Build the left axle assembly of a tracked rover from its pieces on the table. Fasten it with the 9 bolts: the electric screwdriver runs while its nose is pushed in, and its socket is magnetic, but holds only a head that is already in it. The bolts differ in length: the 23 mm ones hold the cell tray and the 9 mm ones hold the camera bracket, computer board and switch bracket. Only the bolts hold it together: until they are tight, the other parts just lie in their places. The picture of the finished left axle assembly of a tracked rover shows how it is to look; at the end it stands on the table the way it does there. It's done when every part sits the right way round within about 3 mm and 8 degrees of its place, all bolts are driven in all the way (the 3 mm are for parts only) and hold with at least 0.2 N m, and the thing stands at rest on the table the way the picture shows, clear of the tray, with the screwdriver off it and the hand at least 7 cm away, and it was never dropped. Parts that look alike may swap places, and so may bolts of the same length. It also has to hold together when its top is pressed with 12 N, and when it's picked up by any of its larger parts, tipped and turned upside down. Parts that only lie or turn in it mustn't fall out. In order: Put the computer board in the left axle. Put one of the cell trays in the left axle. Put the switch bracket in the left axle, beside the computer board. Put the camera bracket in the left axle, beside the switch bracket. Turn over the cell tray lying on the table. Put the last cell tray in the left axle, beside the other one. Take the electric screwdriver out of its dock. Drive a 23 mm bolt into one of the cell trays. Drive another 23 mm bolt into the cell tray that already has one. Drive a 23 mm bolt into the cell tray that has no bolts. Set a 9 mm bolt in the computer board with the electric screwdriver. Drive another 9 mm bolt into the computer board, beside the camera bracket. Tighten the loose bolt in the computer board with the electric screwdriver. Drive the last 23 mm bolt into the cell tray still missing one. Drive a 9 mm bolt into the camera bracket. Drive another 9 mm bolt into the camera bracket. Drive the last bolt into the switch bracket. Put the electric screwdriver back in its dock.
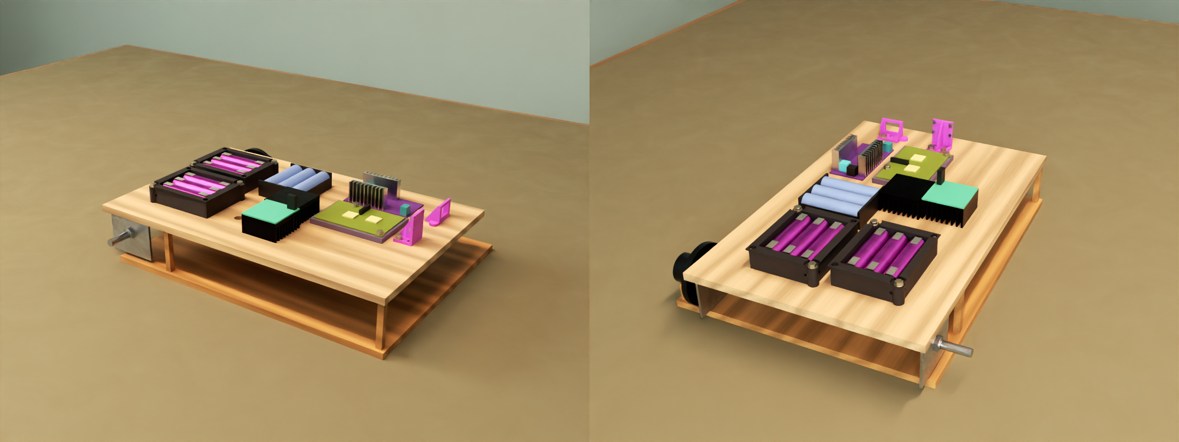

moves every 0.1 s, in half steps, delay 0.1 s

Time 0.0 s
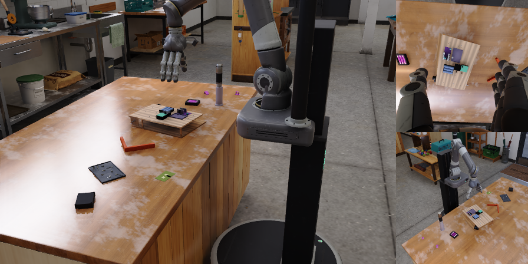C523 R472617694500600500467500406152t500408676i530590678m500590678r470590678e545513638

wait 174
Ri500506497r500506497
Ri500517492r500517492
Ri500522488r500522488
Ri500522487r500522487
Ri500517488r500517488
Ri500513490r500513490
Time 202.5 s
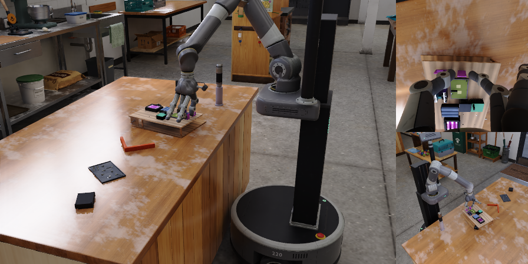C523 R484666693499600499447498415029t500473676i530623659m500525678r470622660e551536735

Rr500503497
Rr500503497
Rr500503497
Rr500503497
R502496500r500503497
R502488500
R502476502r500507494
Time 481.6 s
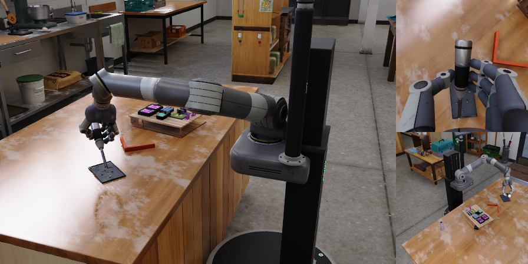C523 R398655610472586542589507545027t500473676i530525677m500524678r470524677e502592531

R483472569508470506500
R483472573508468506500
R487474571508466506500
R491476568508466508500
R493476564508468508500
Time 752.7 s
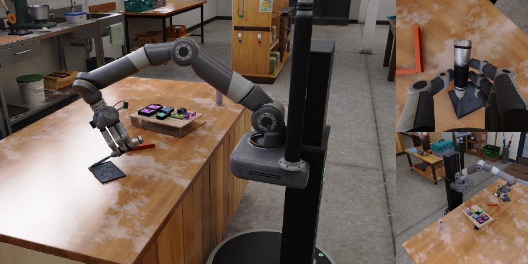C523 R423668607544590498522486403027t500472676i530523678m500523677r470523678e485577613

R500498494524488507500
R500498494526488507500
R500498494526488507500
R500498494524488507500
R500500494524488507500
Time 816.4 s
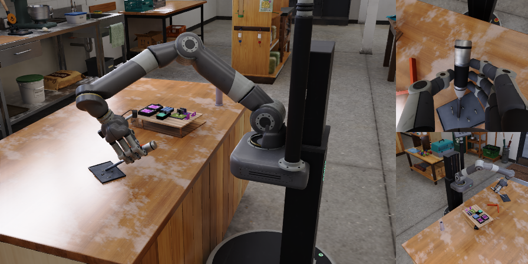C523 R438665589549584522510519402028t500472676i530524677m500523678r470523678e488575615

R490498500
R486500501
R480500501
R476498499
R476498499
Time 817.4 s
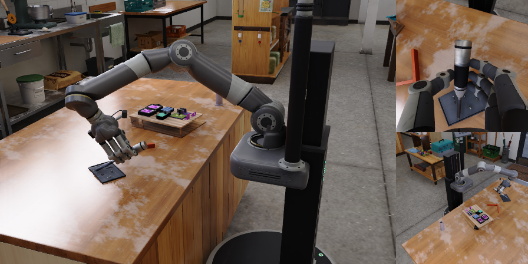C523 R429665589549584522510519402028t500472676i530524677m500523678r470523678e482581611

R491496484502514500500
R491496470502526500500
R490498462500534500500
R488498463498536500500
R486498463500538500500e486524505
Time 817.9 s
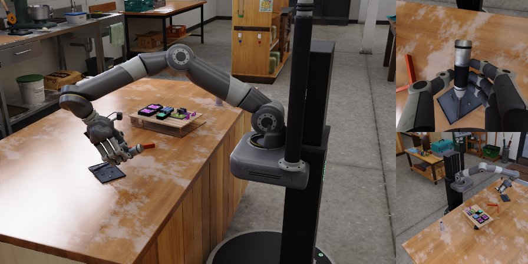C523 R426665583553584513492520402028t500472676i530524677m500523678r470523678e480584609

R484500463500538500500
R480500467498536500500
R478498469498534500500
R479498479500528500500
R482500493500518500500
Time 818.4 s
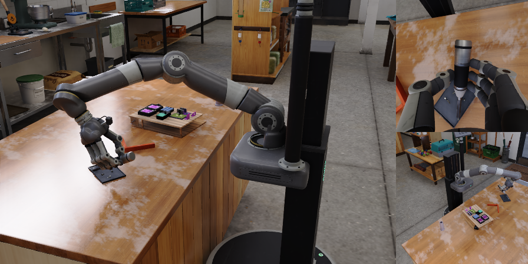C523 R421665573554584494459520411028t500472676i530524677m500523678r470523678e476591609

R484500507
R487498515
R491498516
R493500514
R494500510
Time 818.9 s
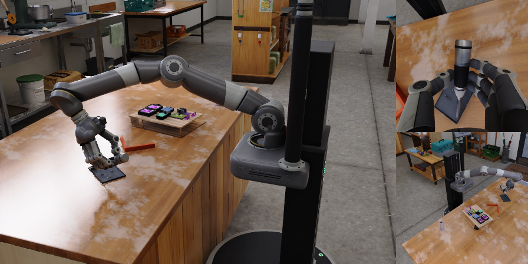C523 R416666574553584490452520414028t500472676i530524677m500523678r470523678e474594608

R496500506500500502500
R502504502504500506500r500485495
R508510498506500510500
R506508496504500508500
hold
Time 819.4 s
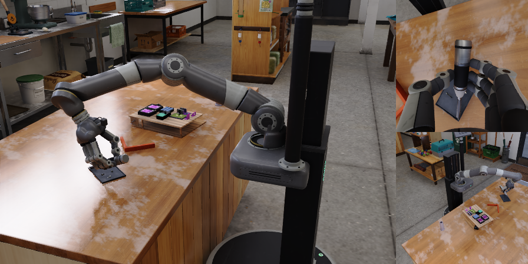C523 R416667575550586492452520415028t500472676i530524677m500523678r470523678e476592610

R500498500
hold
R502498500500500500500
R500498500
hold
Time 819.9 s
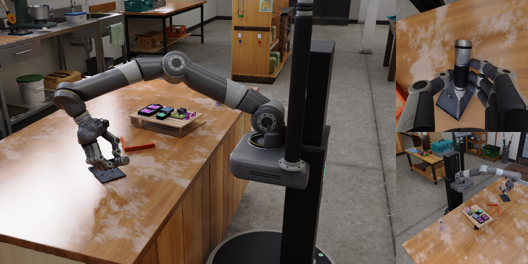C523 R417668575548587493451520415028t500472676i530524677m500523678r470523678e476591611

hold
hold
hold
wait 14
R496498502
R496498504492504502500
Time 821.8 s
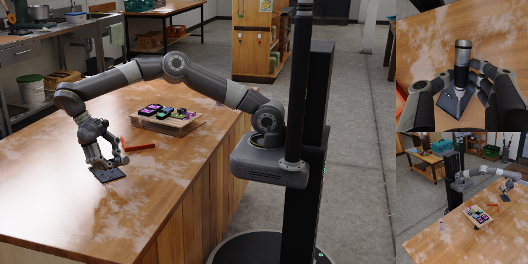C523 R416668575548587493451520415028t500472676i530524677m500523678r470523678e476591610

R498498506484508509500
R500498510481510515500
R500498508479512517500
R500496506479512515500e533480570
R502496506479512515500
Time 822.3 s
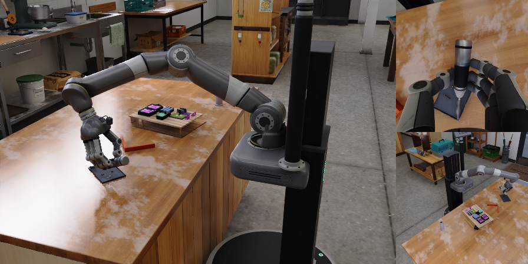C523 R416668576540589478444505417028t500472676i530524677m500523678r470522678e481586622

R502498506479512515500
R502498506479512515500
R500498506477512515500
R500498508477512515500
R502498508479512515500
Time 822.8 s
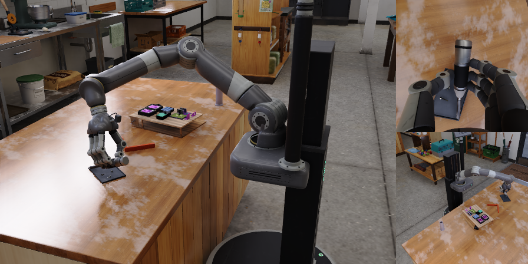C523 R416668576524588458436481425028t500472676i530524677m500523678r470522678e491582638

R502498506479512515500
R502498506479512515500
R502500506479512515500
R502500504479512515500
R502500506479512515500
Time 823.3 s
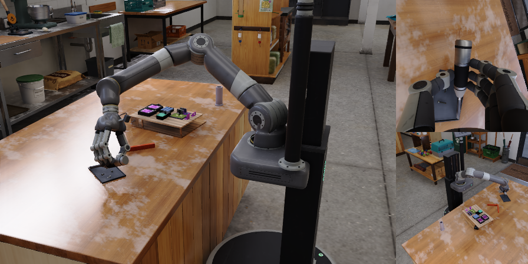C523 R417667577506580440433459438028t500472676i530524677m500523678r470522678e501583653

R504500506479512515500
R504502506477512515500
R502502504477512515500
R502502504479514515500
R502502504479514513500
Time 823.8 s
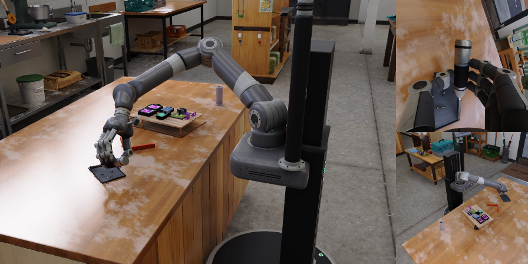C523 R418668578489566426435439455028t500472676i530524677m500523678r470522678e511589667

R502502506479512513500
R502502506484508511500
hold
R500500498504498496500
R500496496515492487500
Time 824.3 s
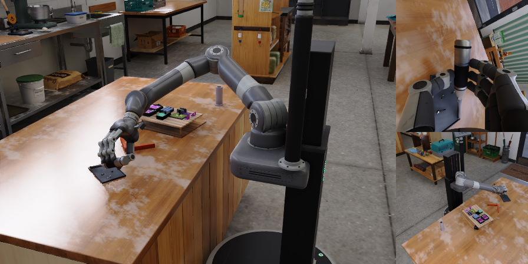C523 R418668578476554419438427470028t500472676i530523677m500523678r470523678e518599677

R500496494523486483500e461448448
R498494494525484481500
R496494496527486479500
R494494496529484479500
R496496494529484479500
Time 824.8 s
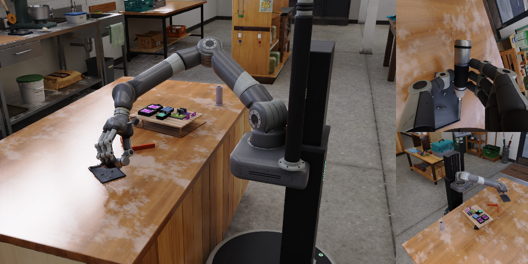C523 R418668577494571430433445450027t500472676i530523677m500523678r470523678e509587663

R496496494527484479500
R494494496525486481500
R490496498523488483500
R492498500521488485500
R496498498519488485500
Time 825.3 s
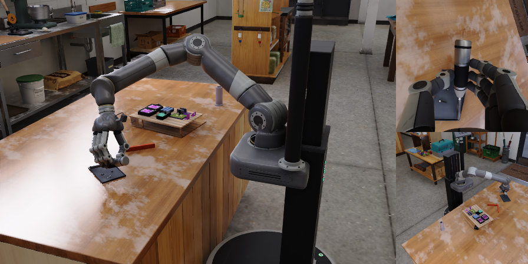C523 R417667577516585450434472430027t500472676i530523677m500523678r470523678e495582645

R496498498519488485500
R496498496521488485500
R496500496521488485500
R496500496521488485500
R496500496521488485500
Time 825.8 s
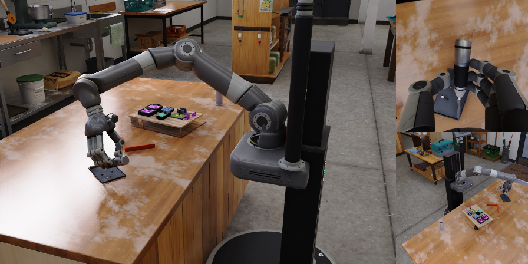C523 R416667576533589469440494420027t500472676i530523677m500523678r470523678e485584629

R496500496521488485500
R496500496519488487500
R496502498519488487500
R498500498514492491500
R498500500506496496500
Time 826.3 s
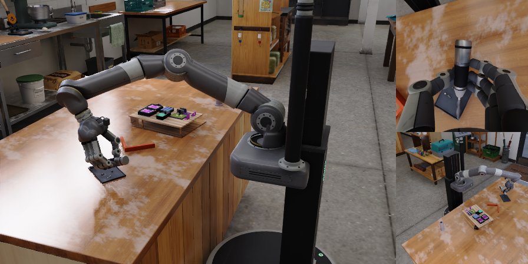C523 R416667576547587489449517415027t500472676i530523677m500523678r470522678e477590613

R502498502
R506498496
R510494494
R512488493
R504484492498500498500
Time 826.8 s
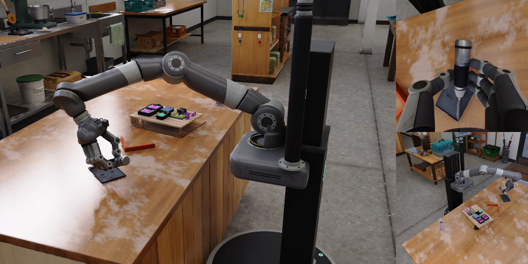C523 R417667575549587492451520415027t500472676i530524677m500523678r470522678e476590610

R487482489496500494500
R477482489496500492500
R477486489496500492500
R488490493
R496496498
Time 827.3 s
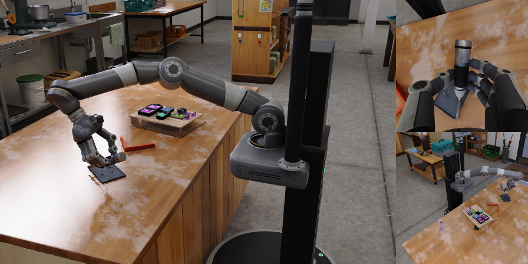C523 R414663572553584489452519414027t500472676i530524677m500523678r470522678e473596605

hold
hold
R500498500
hold
hold
hold
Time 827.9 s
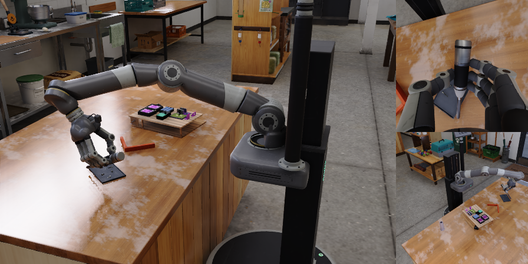C523 R413663571553584489452519414027t500472676i530524677m500523678r470522678e473597603

hold
hold
hold
hold
hold
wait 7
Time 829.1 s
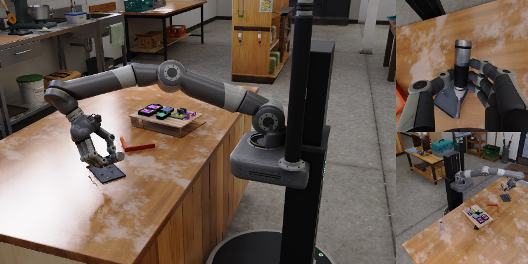C523 R413663571553584489452519414027t500472676i530524677m500523678r470522678e473597603

hold
hold
hold
hold
hold
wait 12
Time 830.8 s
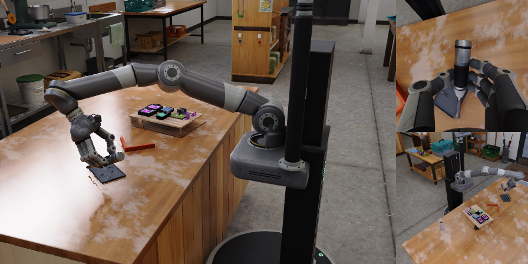C523 R413663571553584489452519414027t500472676i530524677m500523678r470522678e473597603

hold
hold
hold
hold
hold
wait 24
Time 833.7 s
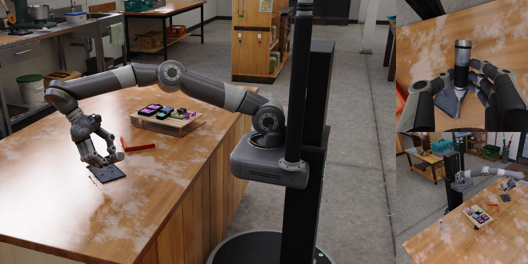C523 R413663571553584489452519414027t500472676i530524677m500523678r470522678e473597603

hold
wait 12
R500496500
R500494500
R502488500
R504478502
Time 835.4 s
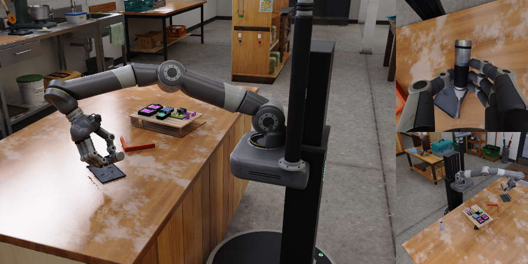C523 R413662571553584489452519414027t500472676i530524677m500523678r470522678e473597603

R512476509500500504500
R523488523503502512500
R534500534503504518500e552428580
R540512540503506522500
R542522544503506524500
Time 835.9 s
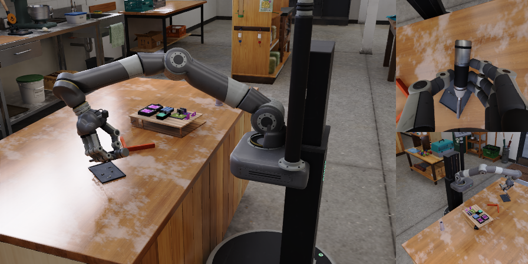C523 R418660576547588490450517415027t500472676i530524677m500523678r470522678e479586613

R548526548503508524500
R555530553505510526500
R559536557507510528500
R561540557507510530500
R559540555507510530500
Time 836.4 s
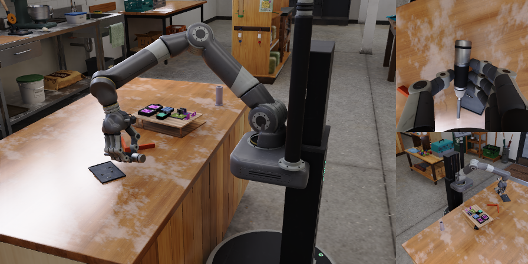C523 R431669590524597492440508420027t500472676i530524677m500523678r470522678e501566630

R550536548507508524500
R536532532507506518500
R517524517
R506512508502502502500
R500506504
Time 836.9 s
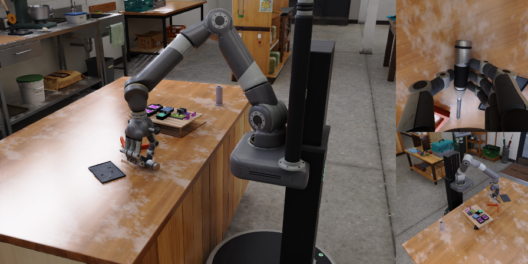C523 R442679600504600497434500425027t500472676i530524677m500523678r470522678e517556633

hold
R500500500
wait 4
R500502500t500516494i500492497m500492497r500491497
Rt500503500i500499500m500499500r500498500
Rt500499500i500501500m500501500r500501500
Rt500498500i500502500m500503500r500503500
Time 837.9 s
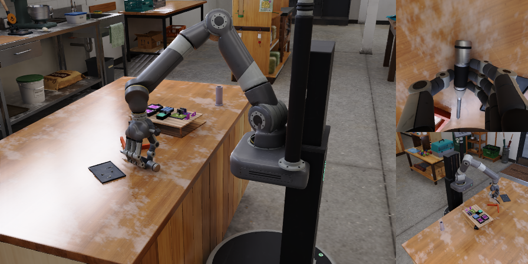C523 R442680601504600497433501425028t500472676i530524677m500523678r470523678e516556633

Rt500497500i500504500m500504500r500504500
Rt500497500i500504500m500504500r500504500
hold
Rt500498499
Rt500500499m500502500r500503500
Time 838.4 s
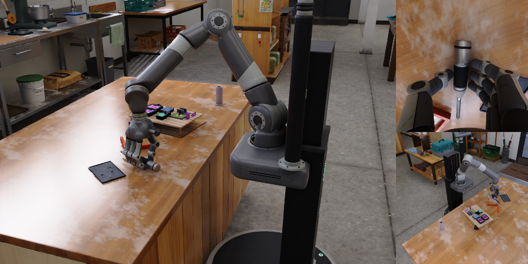C523 R442681601504600498433501425038t500467676i530529677m500528678r470528678e516556633

Ri500501500
hold
hold
hold
Rt500500501i500501501
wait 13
R500500502500500504500
R500502504504502506500
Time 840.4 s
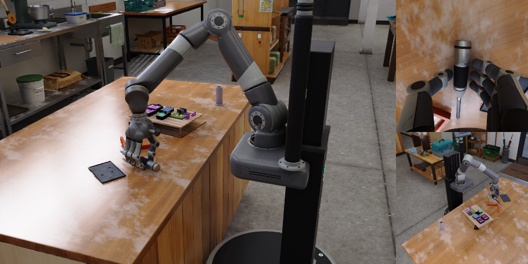C523 R442681601504600498433501425039t500467676i530531678m500530678r470530678e516556633

R502502502504504506500
hold
R500500502
hold
Rt500506500i500494500m500496500r500495500
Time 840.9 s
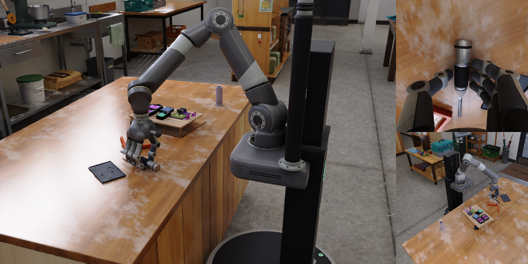C523 R442681601500600500432500427039t500467676i530531678m500530678r470530678e518555631

hold
Rt500506500i500494500m500496500r500495500
Rt500501500i500494500m500496500r500495500
Ri500499499m500496500r500499500
Rt500502499i500498499m500501500
Rt500513496i500494498m500497499r500495498
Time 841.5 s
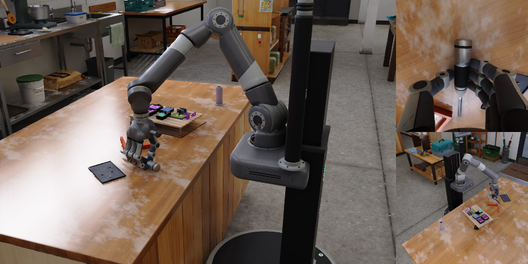C523 R442681601500600499432500427031t500471677i530525679m500525678r470525678e518555631

Rt500523491i500488496m500491497r500489496
Rt500530488i500484495m500486496r500485495
Rt500528488m500486495r500485495
Rt500527489i500483495
hold
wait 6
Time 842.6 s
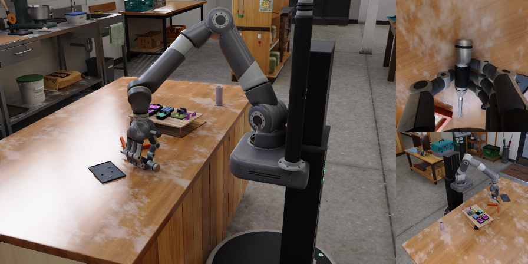C523 R442681601500600499432500427028t500474675i530524678m500525678r470525678e518555631

hold
hold
hold
hold
Rt500526489
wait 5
Rm500486495r500484495
hold
hold
hold
hold
R500496500
R500492500
R500478502
R500466504500502498500
R502454506496506494500e516494507
R504450510490512490500i500483494
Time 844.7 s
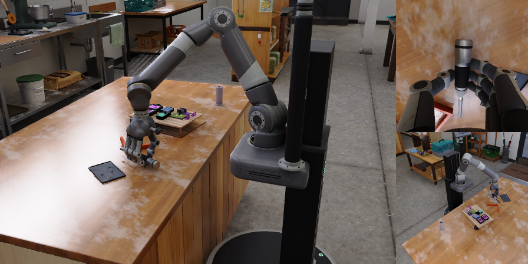C523 R442677602501600499432500427028t500474675i530524678m500525678r470525678e520553631

R507452520483518485500
R507454524481522481500
R505454528479524481500
R506452532477526483500
R506454534475526483500
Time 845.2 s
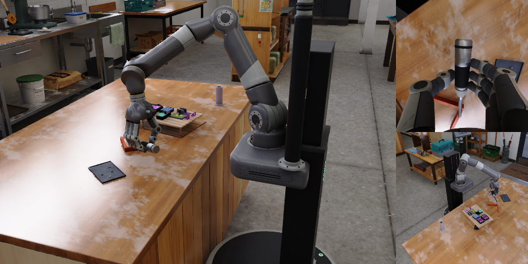C523 R444664607513598483420500440028t500474675i530524678m500525678r470525678e523554637

R504456538475524485500
R504458544475524485500
R506460548473524487500
R506462550473524489500
R505460554473524489500
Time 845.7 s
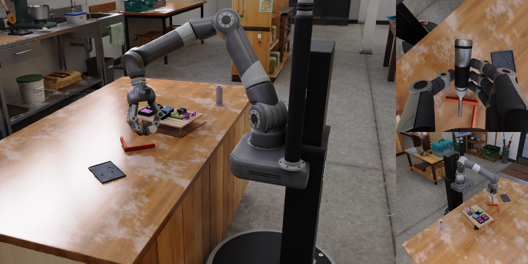C523 R445652617518589457408500460028t500474675i530524678m500525678r470525678e527558646

R505462558473524489500t500526490
R507466562472524491500
R511466562472524493500e526528549
R515466563472524495500
R515470567472524495500
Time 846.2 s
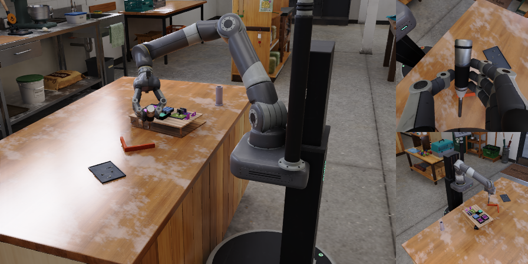C523 R447642633512573432402500483028t500474676i530524678m500525677r470525678e532564658

R517472569472524497500
R522474573472524499500
R528474577472524499500
R530476579472524501500
R532478577472524503500
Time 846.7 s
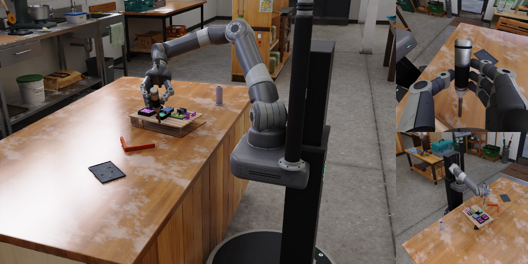C523 R452634653495552415400500506028t500474676i530524678m500525677r470525678e542572669

R536478578472524503500
R540480580472524505500
R542482580472524507500
R544486580472524507500
R546488580472524509500
